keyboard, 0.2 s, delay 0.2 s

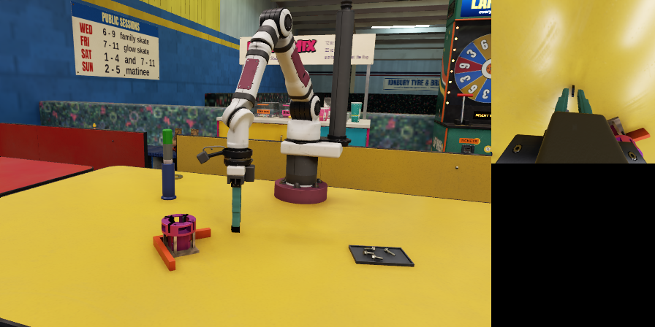R -15 308 831, 0 100 0, -7 0 -100, 17. Camera 340, 0 20 98, 100 -2 0

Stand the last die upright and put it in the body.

-
